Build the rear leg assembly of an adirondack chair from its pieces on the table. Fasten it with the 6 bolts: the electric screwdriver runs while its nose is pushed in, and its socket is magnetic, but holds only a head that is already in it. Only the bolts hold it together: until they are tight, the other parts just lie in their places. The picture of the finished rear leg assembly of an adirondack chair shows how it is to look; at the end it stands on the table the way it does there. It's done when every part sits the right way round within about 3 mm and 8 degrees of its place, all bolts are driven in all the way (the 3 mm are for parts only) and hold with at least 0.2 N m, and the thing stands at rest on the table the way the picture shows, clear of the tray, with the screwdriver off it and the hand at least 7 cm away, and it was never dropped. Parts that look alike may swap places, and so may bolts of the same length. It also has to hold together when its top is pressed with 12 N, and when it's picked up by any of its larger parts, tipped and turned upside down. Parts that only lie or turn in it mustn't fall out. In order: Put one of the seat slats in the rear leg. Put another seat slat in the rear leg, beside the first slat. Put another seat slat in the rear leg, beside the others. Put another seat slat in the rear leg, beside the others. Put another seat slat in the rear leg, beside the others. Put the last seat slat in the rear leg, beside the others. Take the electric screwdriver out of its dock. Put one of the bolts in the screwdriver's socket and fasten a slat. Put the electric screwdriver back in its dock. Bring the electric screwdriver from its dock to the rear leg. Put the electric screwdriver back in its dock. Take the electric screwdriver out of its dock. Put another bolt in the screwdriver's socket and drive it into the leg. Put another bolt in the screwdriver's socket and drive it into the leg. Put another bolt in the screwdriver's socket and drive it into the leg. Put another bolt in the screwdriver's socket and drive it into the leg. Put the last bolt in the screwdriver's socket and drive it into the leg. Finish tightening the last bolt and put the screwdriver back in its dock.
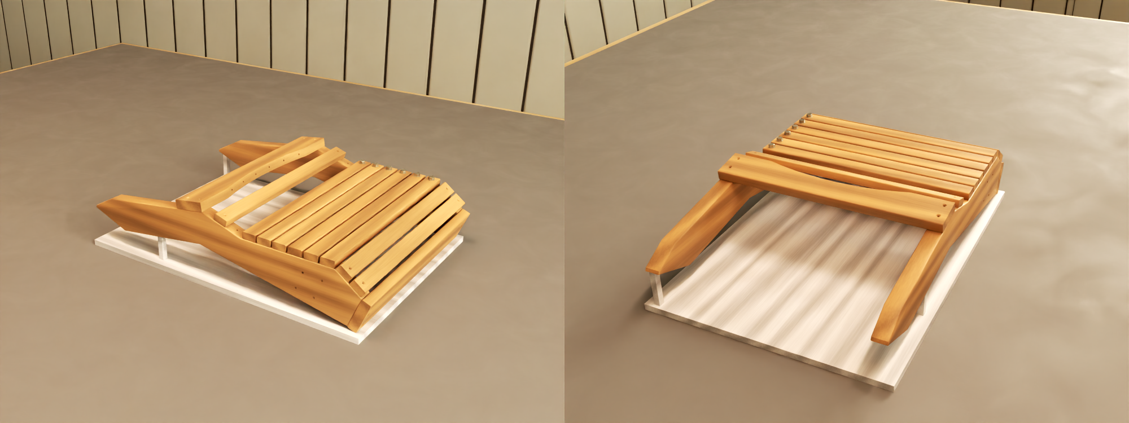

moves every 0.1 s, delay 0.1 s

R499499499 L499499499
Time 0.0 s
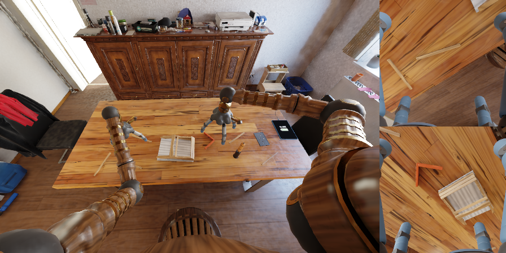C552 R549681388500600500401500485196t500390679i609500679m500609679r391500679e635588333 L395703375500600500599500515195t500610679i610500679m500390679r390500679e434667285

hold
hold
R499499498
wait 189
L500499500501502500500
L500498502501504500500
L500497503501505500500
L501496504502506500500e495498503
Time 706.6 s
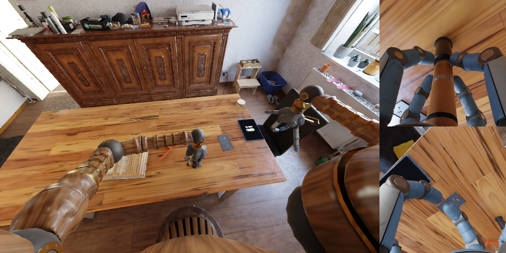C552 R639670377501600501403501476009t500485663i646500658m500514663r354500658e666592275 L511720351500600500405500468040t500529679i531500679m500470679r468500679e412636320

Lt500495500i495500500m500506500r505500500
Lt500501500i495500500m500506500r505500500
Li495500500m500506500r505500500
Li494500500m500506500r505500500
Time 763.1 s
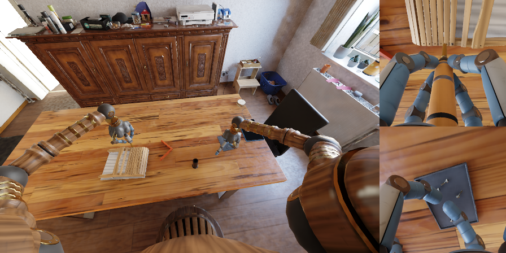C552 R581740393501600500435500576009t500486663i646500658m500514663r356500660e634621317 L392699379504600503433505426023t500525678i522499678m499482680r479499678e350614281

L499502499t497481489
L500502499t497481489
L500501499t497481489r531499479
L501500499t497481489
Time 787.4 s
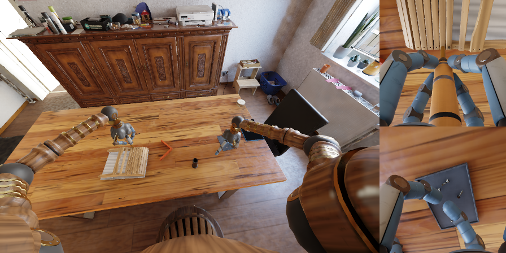C552 R580740394501600500435500576009t500486663i646500658m500514663r356500660e633621319 L390705380500600501433501425025t500525677i523500676m500480677r478501676e351616284

hold
L499516498
hold
hold
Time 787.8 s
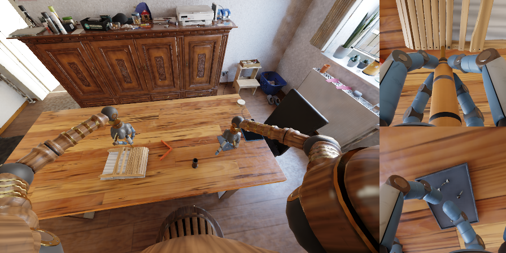C552 R580740394501600500435500576009t500486663i646500658m500514663r356500660e633621319 L390706380500600501433501426025t500525677i523500676m500480677r478501676e351616284

hold
hold
hold
L499516497
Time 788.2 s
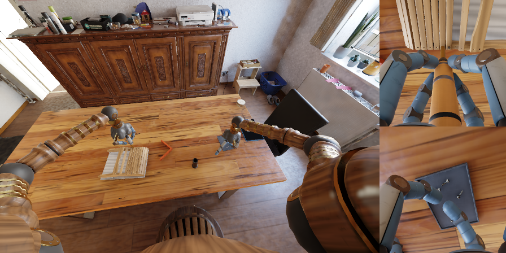C552 R580740394501600500435500576009t500486663i646500658m500514663r356500660e633621319 L390706380500600501433501426025t500525677i523500676m500480677r478501676e351616285

hold
hold
L499516498
hold
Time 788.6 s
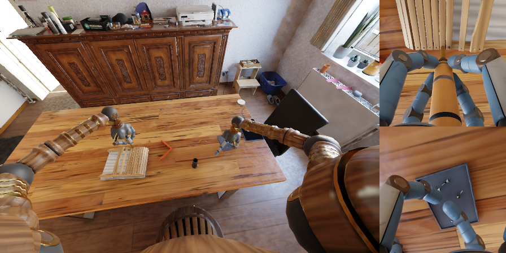C552 R580740394501600500435500576009t500486663i646500658m500514663r356500660e633621319 L390706380500600501433501426025t500525677i523500676m500480677r478501676e351616284

hold
hold
hold
hold
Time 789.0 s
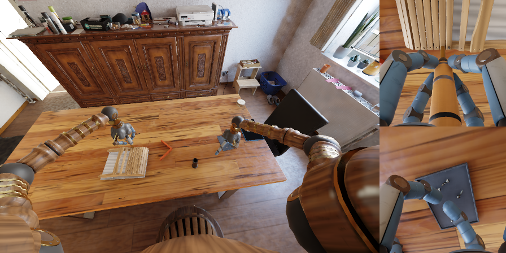C552 R580740394501600500435500576009t500486663i646500658m500514663r356500660e633621319 L390706380500600501433501426025t500525677i523500676m500480677r478501676e351616285

hold
hold
hold
Li492507497
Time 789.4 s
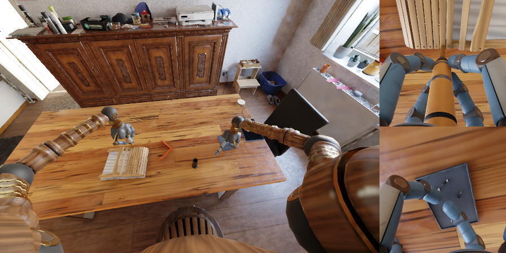C552 R580740394501600500435500576009t500486663i646500658m500514663r356500660e633621318 L390706380501600502434502425023t500525677i524493677m493482676r480501676e351616284

hold
L500511496
L500501495
L500494496
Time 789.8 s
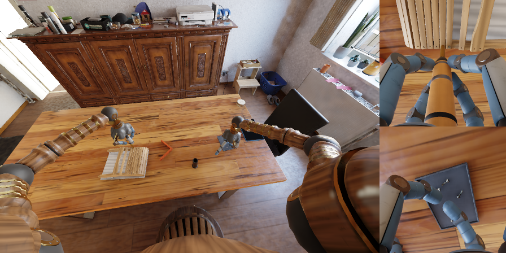C552 R580740394501600500435500576009t500486663i646500658m500514663r356500660e633621318 L391706380500600502434502425023t500525677i524493677m492482676r480501676e351616284

L500495497
L500498497i492508496r503499498
Lt500495497i491505495m504506497r502501498
Li490505495r502502499
